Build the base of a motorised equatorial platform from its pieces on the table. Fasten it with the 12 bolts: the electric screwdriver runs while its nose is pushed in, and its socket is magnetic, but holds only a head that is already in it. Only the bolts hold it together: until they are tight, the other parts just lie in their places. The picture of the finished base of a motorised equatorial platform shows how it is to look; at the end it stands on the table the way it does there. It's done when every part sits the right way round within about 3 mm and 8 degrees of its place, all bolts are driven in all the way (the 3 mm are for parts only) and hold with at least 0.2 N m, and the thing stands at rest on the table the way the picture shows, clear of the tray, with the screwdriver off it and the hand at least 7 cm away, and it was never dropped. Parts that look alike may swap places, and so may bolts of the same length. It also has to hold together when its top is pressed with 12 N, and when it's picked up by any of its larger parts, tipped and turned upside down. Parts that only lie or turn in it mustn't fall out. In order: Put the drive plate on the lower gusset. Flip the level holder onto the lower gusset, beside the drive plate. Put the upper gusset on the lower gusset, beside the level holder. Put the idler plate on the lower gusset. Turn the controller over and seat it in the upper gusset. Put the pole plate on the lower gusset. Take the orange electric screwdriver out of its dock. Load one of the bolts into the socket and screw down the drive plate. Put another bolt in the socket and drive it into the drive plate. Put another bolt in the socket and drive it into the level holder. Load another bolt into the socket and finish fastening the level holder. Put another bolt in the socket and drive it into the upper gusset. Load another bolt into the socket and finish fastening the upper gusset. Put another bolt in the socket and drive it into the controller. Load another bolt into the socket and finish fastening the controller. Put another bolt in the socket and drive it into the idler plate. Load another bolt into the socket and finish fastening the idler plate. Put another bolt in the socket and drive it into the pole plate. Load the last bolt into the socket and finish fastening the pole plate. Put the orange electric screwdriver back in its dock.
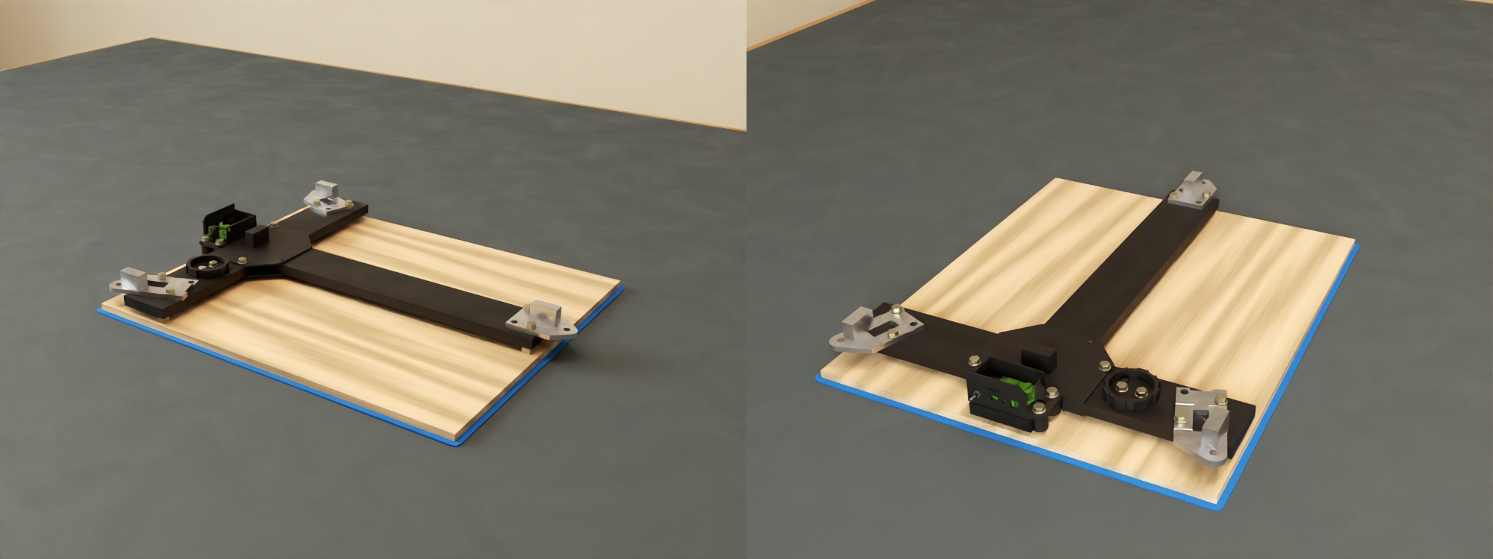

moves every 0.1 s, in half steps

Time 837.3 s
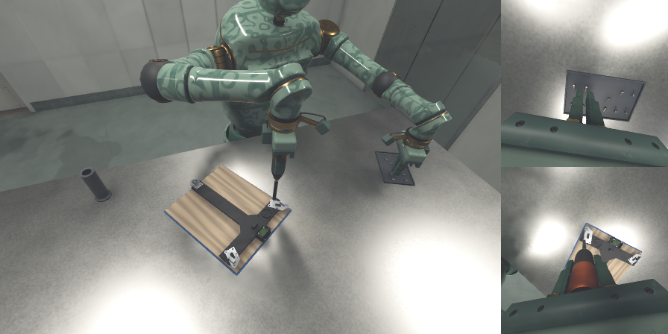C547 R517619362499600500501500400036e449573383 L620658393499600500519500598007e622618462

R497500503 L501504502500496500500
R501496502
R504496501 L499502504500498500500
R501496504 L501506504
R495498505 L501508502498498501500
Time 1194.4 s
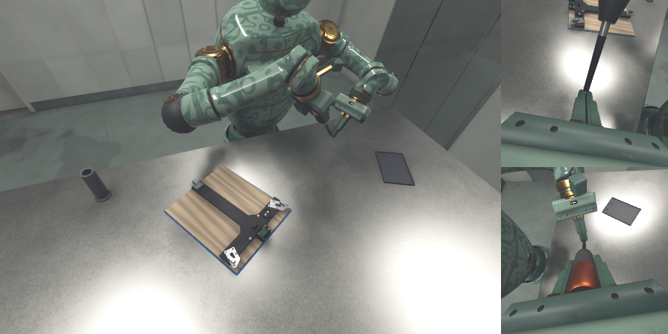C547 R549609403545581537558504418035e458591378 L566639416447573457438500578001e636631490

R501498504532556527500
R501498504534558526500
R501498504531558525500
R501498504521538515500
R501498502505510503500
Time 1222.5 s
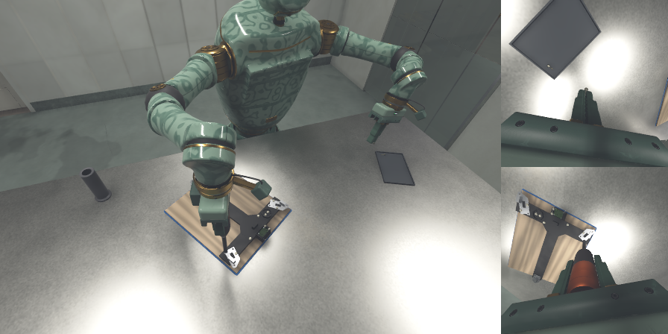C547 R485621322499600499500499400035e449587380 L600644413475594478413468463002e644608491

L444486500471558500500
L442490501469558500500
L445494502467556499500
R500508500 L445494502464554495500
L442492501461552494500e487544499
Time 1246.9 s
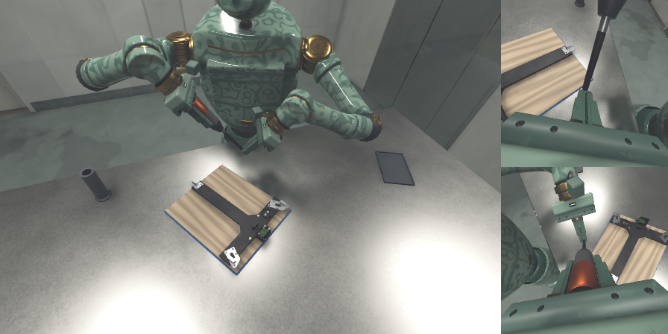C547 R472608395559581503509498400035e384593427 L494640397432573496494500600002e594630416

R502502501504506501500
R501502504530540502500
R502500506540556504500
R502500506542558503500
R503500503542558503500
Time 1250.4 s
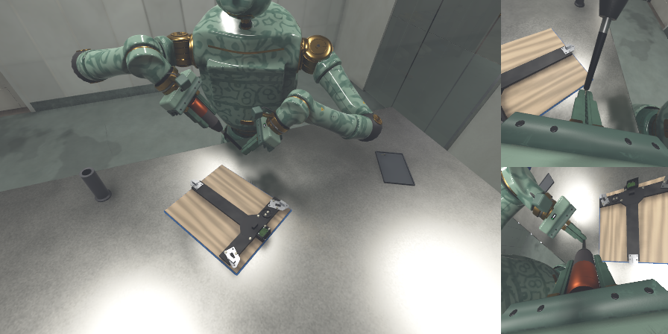C547 R472608396558581503459533415035e382587430 L493639397432573496494500600002e594630416

R503498503500500500500
R504498499
R501498498
R499500498
R500500500502504499500
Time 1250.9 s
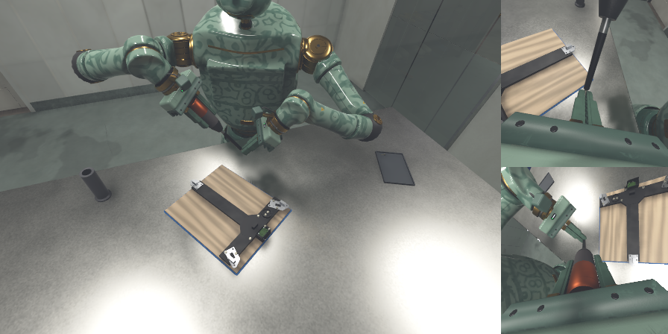C547 R472608395558581504459534415035e382587430 L494639397432573496494500600002e594630416

R501498504510516499500
R501498504519530501500e496482507
R503498503530544502500
R503496503540554502500
R503496503542558503500
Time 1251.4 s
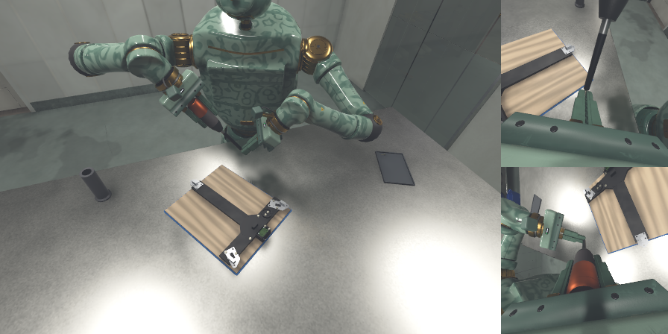C547 R473608395558581504432551448035e381582431 L493639397432573496494500600002e594630416

R503496505542558503500
R503496503542558503500
R502496501542558503500
R501498502542558503500
R501498504532544502500
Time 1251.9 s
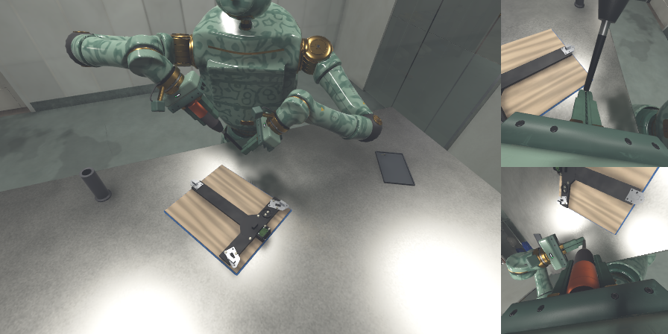C547 R473608395558581504419557513035e382576433 L493639397432573496494500600001e594630416

R499498502502500499500
R499498502475462498500e501510496
R498500501462446498500
R499498502458442497500
R498500501458440497500
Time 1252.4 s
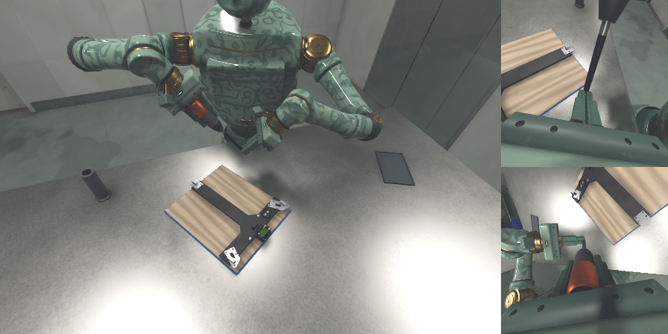C547 R473608395558581504424556466035e381579432 L493639397432573496494500600001e594630417

R498498501464450497500
hold
R501496502498498501500
hold
hold
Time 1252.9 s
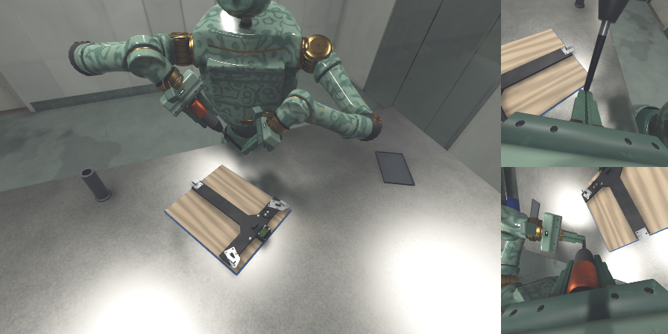C547 R473608395558581504431551449035e382582431 L493639397432573496494500600002e594630417

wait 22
L501500502500500500520
hold
hold
hold
hold
hold
hold
hold
hold
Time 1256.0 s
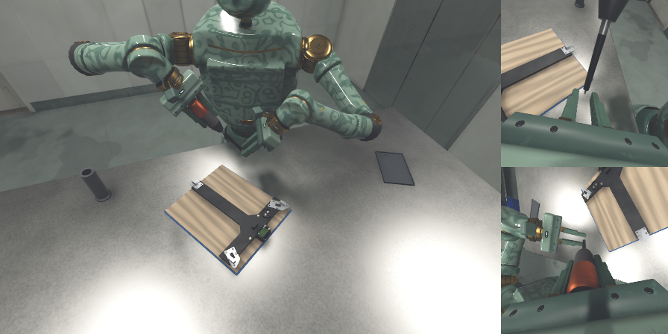C547 R473608395558582504431551449035e382582431 L493639397432573496494500600022e594630417

hold
hold
hold
hold
hold
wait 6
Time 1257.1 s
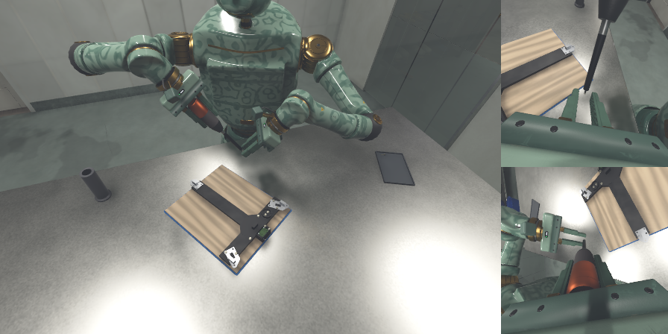C547 R473608395558582504431551449035e382582431 L493639397432573496494500600022e594630417

hold
hold
hold
hold
hold
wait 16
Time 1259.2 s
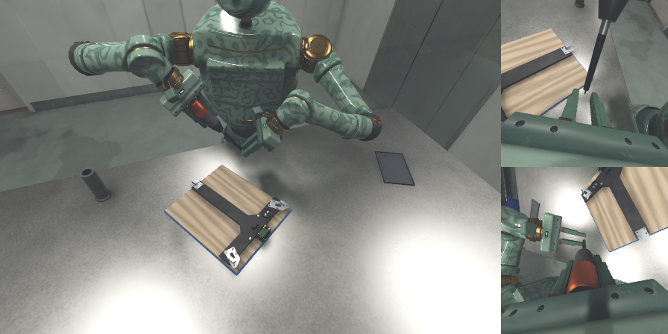C547 R473608395558582504431551449035e382582431 L493639397432573496494500600022e594630417

hold
hold
hold
hold
hold
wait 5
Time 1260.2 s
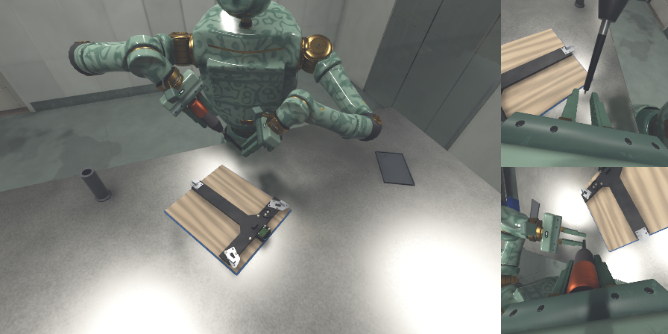C547 R473608395558582504431551449035e382582431 L493639397432573496494500600022e594630417

hold
hold
hold
hold
hold
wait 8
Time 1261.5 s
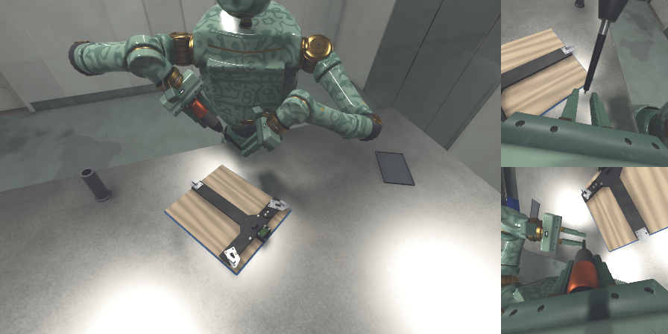C547 R473608395558582504431551449035e382582431 L493639397432573496494500600022e594630417

hold
hold
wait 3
R498494501 L502496501
R491488498501498502500 L514488505500502500500
R483482492498494507500 L531482506498506499500
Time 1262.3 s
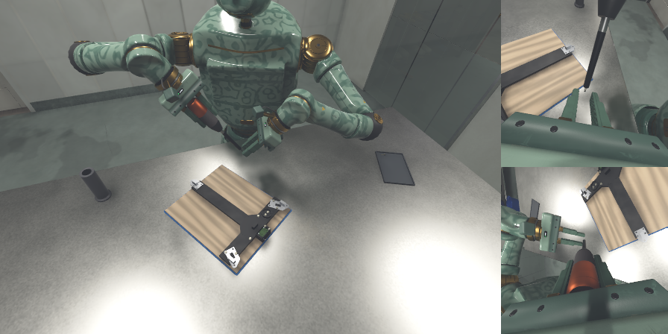C547 R472607395557582504431551449035e382581431 L495638397432573496495500600022e596629417

R479486477493486519500 L552484509492516494500
R475494461490480532500 L572492514489526490500
R474502449488476540500 L588498518489534489500
R472506441487472545500 L596502520488536487500
R471506439485470545500 L597504522488536485500e555478541
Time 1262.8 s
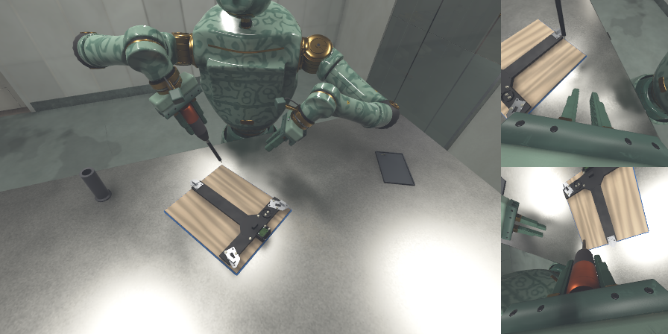C547 R465607384529596506431525432035e394573424 L515637401438579504519510598022e610622425

R474506441487472543500 L596504520488538485500
R478512450489476538500 L595502516488538485500
R484518465491482527500 L595500516486538485500
R490522484493490514500 L594500518486538487500
R493522496498496507500 L596502518488538487500
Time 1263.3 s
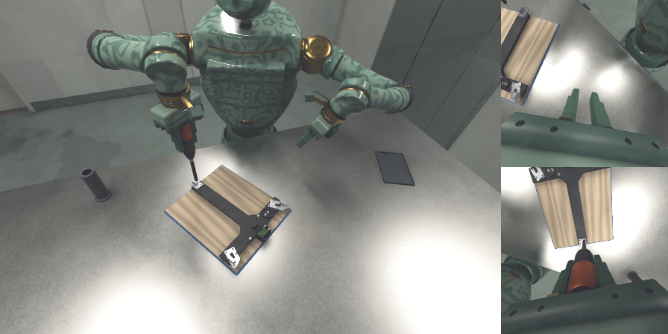C547 R460612372500600500442500418035e406570419 L542638405452587513553517583022e622614438

L598504517488536485500
R501500502 L595508516488536485500
L597514515488538485500
L599518513486538485500
L601518514486538485500
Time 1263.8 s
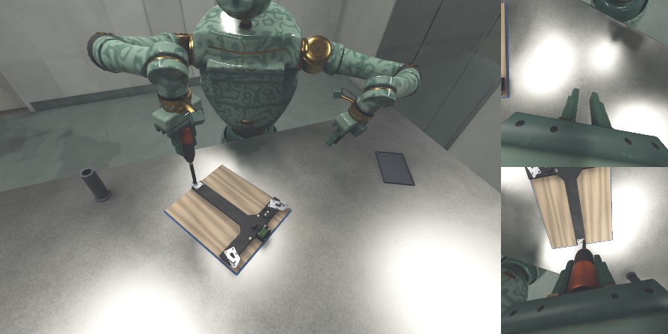C547 R459614372498600500443499418035e406571418 L569641409469594515580518557022e631604454

L598518517488536485500
L598518519488536485500
L596518518486536485500
L595516514486536485500
L593516514486536487500
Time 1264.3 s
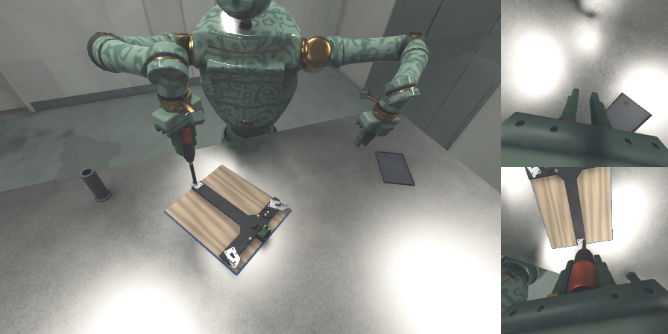C547 R459614372498600500443499418035e406571418 L596646413486598510596511524022e634587472

L593516516486536487500
L589518515486536487500
L578524512488532487500
L562530506491524490500
L532532502495512495500
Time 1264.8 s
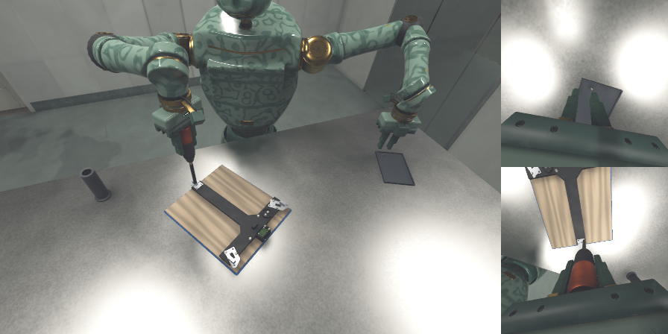C547 R459614372498600500443499418035e406571418 L619653416498600502600502493022e632580483

L509528502497504497500
L501514502
L498502501
hold
hold
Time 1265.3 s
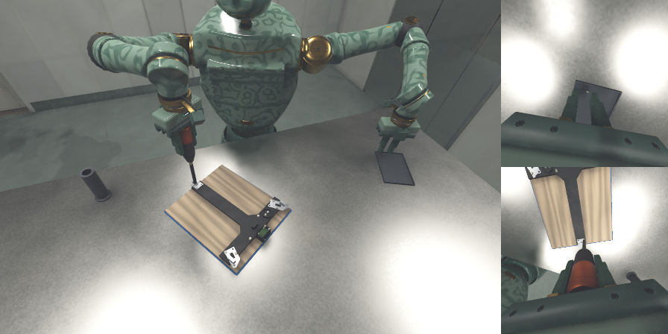C547 R459614372498600500443499418035e406571418 L620657415500600501600500492022e632581483

hold
hold
hold
hold
hold
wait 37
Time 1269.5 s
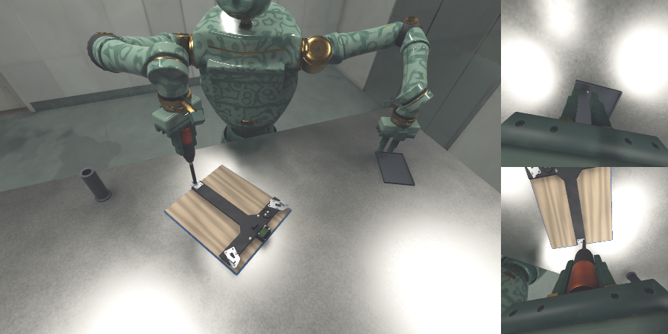C547 R459614372498600500443499418035e406571418 L620657415500600501600500492022e632581483

hold
hold
hold
hold
hold
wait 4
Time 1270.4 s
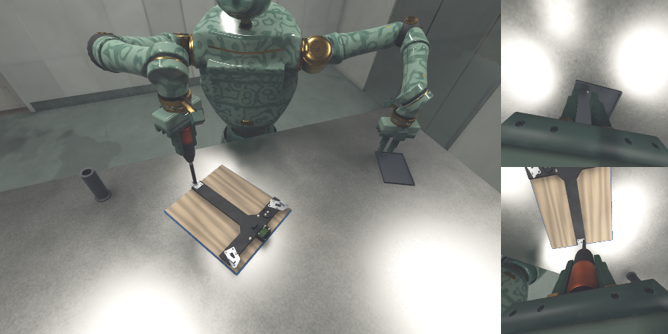C547 R459614372498600500443499418035e406571418 L620657415500600501600500492022e632581483

hold
hold
hold
hold
hold
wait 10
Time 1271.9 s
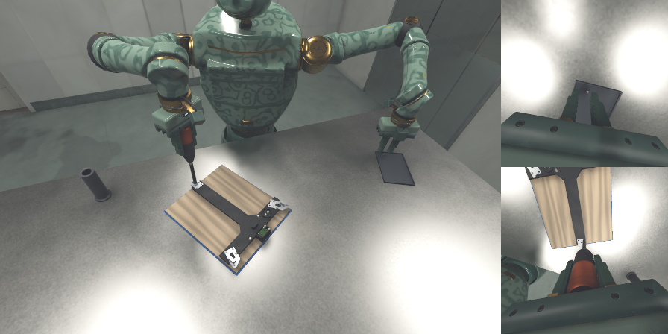C547 R459614372498600500443499418035e406571418 L620657415500600501600500492022e632581483

hold
hold
hold
hold
hold
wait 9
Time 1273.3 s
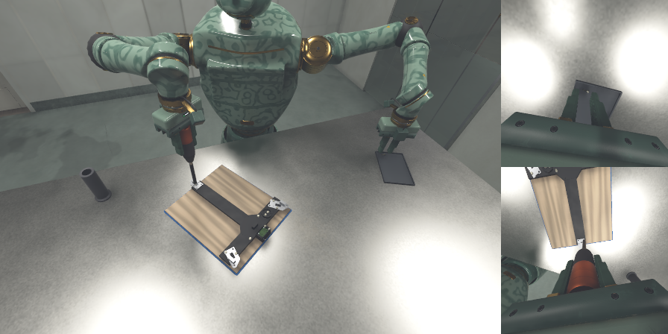C547 R459614372498600500443499418035e406571418 L620657415500600501600500492022e632581483

hold
hold
hold
hold
hold
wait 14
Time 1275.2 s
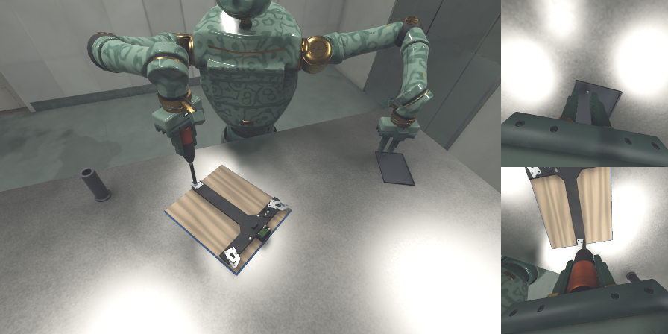C547 R459614372498600500443499418035e406571418 L620657415500600501600500492022e632581483

R501498502 L501500502500502500496
R499504504 L501502502
R499510504 L501504502500502500500
R499516504 L501506502500504500506
R500516506 L503506503500504500500
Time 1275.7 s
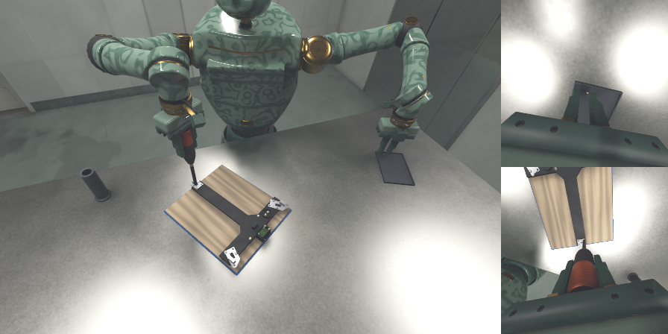C547 R459617373498600500443499418035e405573418 L620658416500600501599500489018e632581483

R499512504 L501504504500504500500
R499506504 L501504504500504500500
R501502504 L501506502
R501500502 L502510501500502500500
R501498502 L501512502
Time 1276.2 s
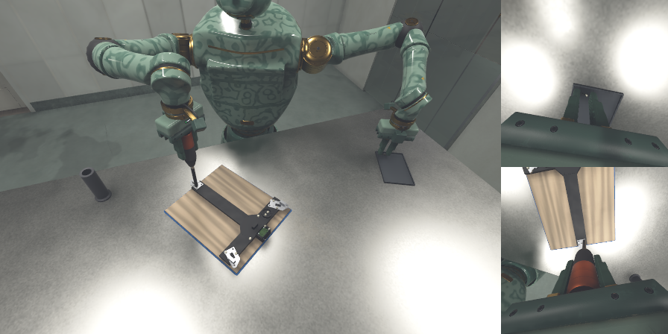C547 R459619373498600500443499418035e404574418 L621660416500600501599500486018e633581483

R502496501 L500512500
hold
R500498500 L500502500498500501483
R498498499
L501502502500500500500
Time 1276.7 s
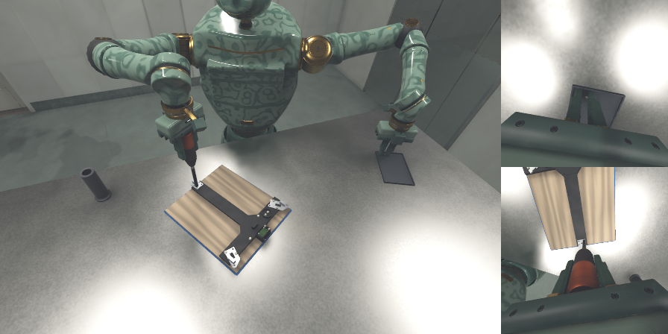C547 R459619373499600500443499418035e404574418 L621661416500600500599500486012e633582483

R499498502
R499498504
R502498506
R505498503
R503498497
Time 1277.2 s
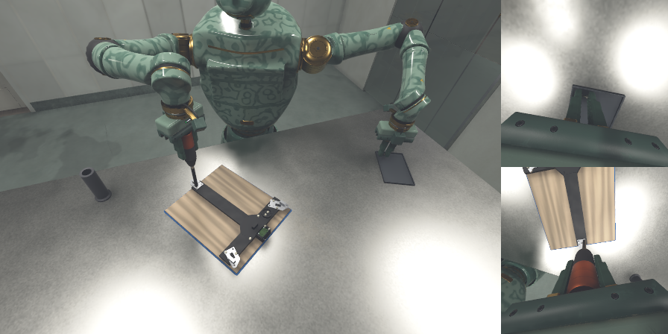C547 R459619373498600499443499418035e404574418 L621661416500600501599500486012e633582483

R503498495
R500498500
R499498502498500499500
hold
hold
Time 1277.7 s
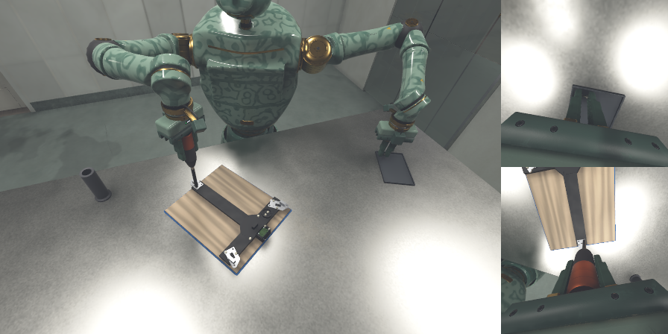C547 R459620373499600500443499418035e404575418 L621661416500600500599500486012e633582483

hold
hold
hold
hold
hold
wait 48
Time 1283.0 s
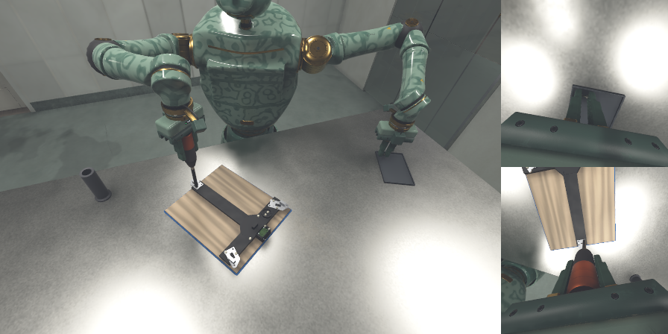C547 R459620373498600500443499418035e404575418 L621661416500600500599500486012e633582483

L500498500
R500500500 L500488500500502500500
R500504500 L501482498500512500500e501504504
R501506502 L501486496500528500500
R501506502 L502494491500544500500
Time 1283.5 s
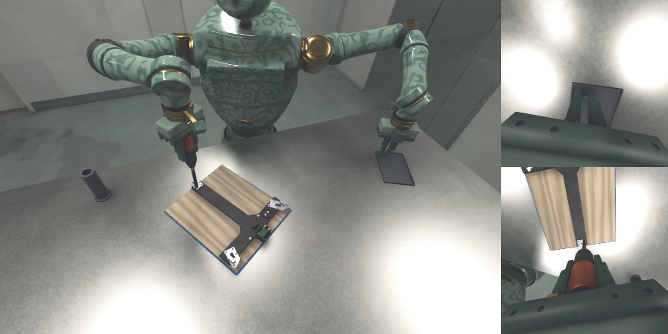C547 R459620373498600500443499418035e404575418 L621659415500600501597500475012e633582483

R500508500 L503498489500556500500
R500510500 L501502489500552500500
R500508500 L500504494500534500500e503518497
L501506496500522500500e505540503
L501508496500512500500e505542503
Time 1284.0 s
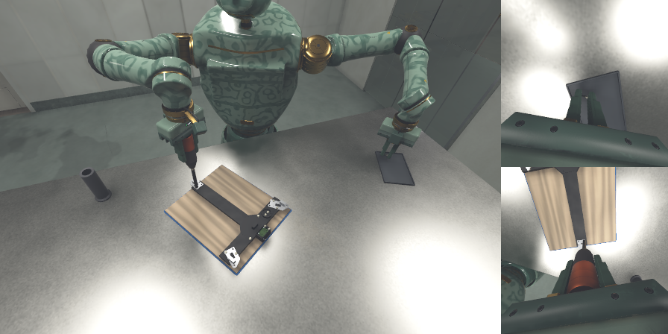C547 R459621373498600500443499418035e404576418 L622660412500600501580501440012e634588482

L499512498500504500514
L500508500500500500506
hold
hold
hold
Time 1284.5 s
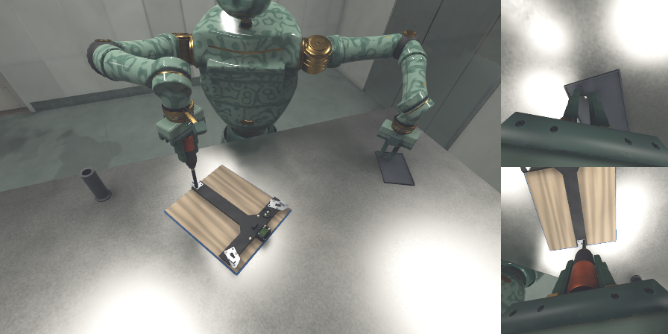C547 R459621373498600500443499418035e403576418 L622661412500600501579501439018e634591482

L498492501
L499484502
L501480502
R502506499 L500480500
L500486500e501506502
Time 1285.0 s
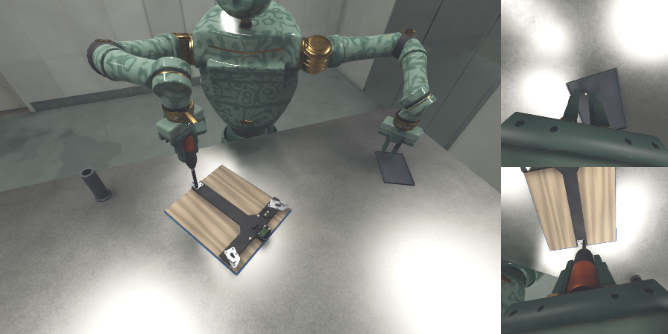C547 R459621373498600500443499418035e404576418 L621657412500600500579500439018e634590482

hold
R500506500
hold
hold
R500506500
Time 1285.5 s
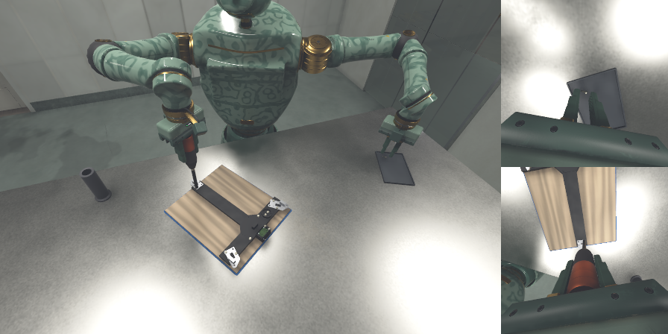C547 R459621373498600500443499418035e404576418 L621657412500600501579501439018e634591483

hold
R499508498
hold
hold
R500506500
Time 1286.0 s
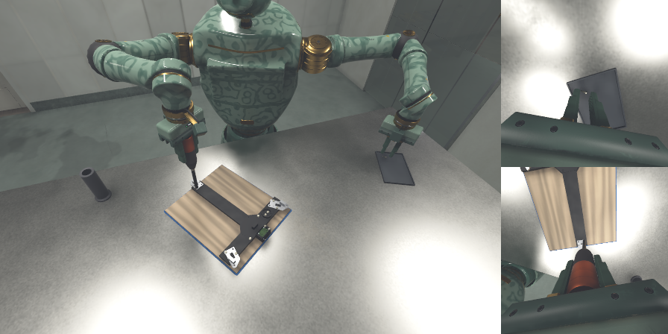C547 R459622373498600500443499418035e404576418 L621657412500600501579501439018e634591483

hold
hold
hold
hold
hold
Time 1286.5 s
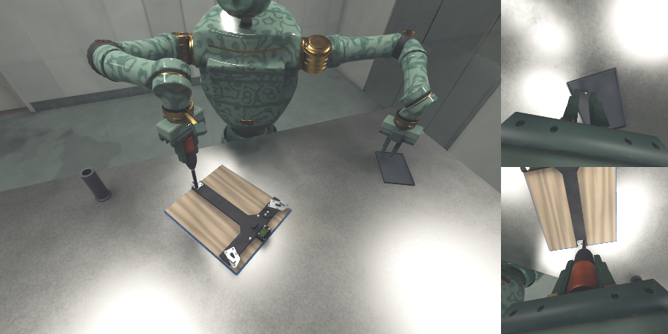C547 R459622373498600500443499418035e403576418 L621657412500600501579501439018e634591483

R502508499
hold
R500506500
hold
hold
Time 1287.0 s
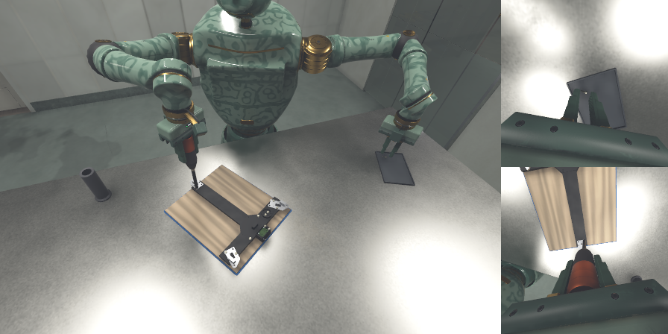C547 R459622373498600500443499418035e403576418 L621657412500600501579501439018e634591483

hold
hold
hold
R500508500
hold
